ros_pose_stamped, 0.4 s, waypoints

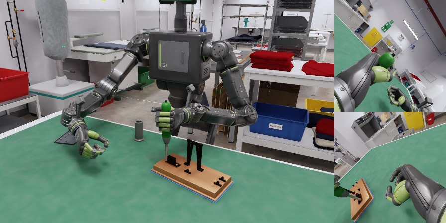R 622 -1 94, -32 86 -39, 94 32 -8, 5, tips 17 33 107, 19 61 108, 7 43 74, -10 40 66, -21 39 59. L 538 122 222, 59 -80 5, -79 -59 -14, 0, tips 35 -63 103, 20 -36 71, 6 -35 70, -9 -30 66, -21 -29 65. Base. Camera 1270 568 562, -83 -42 -36, -46 89 1
right_pose: {position: {x: 0.6219, y: -0.0014, z: 0.0944}, orientation: {x: -0.506, y: -0.664, z: -0.293, w: 0.466}}
right_gripper: {position: 0.0047}
right_thumb: {thumb_x: 0.0172, thumb_y: 0.0326, thumb_z: 0.1067}
right_index: {index_x: 0.0185, index_y: 0.0612, index_z: 0.1082}
right_middle: {middle_x: 0.0066, middle_y: 0.0434, middle_z: 0.0738}
right_ring: {ring_x: -0.0101, ring_y: 0.0403, ring_z: 0.0659}
right_little: {little_x: -0.0212, little_y: 0.0392, little_z: 0.0595}
left_pose: {position: {x: 0.5381, y: 0.1215, z: 0.2219}, orientation: {x: 0.591, y: -0.352, z: 0.669, w: 0.281}}
left_gripper: {position: 0.0000}
left_thumb: {thumb_x: 0.0354, thumb_y: -0.0628, thumb_z: 0.1030}
left_index: {index_x: 0.0196, index_y: -0.0360, index_z: 0.0707}
left_middle: {middle_x: 0.0055, middle_y: -0.0350, middle_z: 0.0705}
left_ring: {ring_x: -0.0090, ring_y: -0.0298, ring_z: 0.0660}
left_little: {little_x: -0.0212, little_y: -0.0289, little_z: 0.0647}
base: {forward: 0.0000, left: 0.0000, turn_left: 0.000}

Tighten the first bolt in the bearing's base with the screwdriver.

right_pose: {position: {x: 0.6221, y: -0.0012, z: 0.0942}, orientation: {x: -0.506, y: -0.664, z: -0.293, w: 0.466}}
right_gripper: {position: 0.0045}
right_thumb: {thumb_x: 0.0176, thumb_y: 0.0323, thumb_z: 0.1067}
right_index: {index_x: 0.0190, index_y: 0.0613, index_z: 0.1082}
right_middle: {middle_x: 0.0066, middle_y: 0.0433, middle_z: 0.0732}
right_ring: {ring_x: -0.0101, ring_y: 0.0402, ring_z: 0.0657}
right_little: {little_x: -0.0207, little_y: 0.0393, little_z: 0.0586}
left_pose: {position: {x: 0.5370, y: 0.1237, z: 0.2284}, orientation: {x: 0.590, y: -0.352, z: 0.670, w: 0.282}}
left_thumb: {thumb_x: 0.0343, thumb_y: -0.0655, thumb_z: 0.1012}
left_index: {index_x: 0.0216, index_y: -0.0440, index_z: 0.0567}
left_middle: {middle_x: 0.0055, middle_y: -0.0440, middle_z: 0.0545}
left_ring: {ring_x: -0.0098, ring_y: -0.0428, ring_z: 0.0518}
left_little: {little_x: -0.0214, little_y: -0.0389, little_z: 0.0477}
base: {forward: 0.0000, left: -0.0001, turn_left: 0.000}
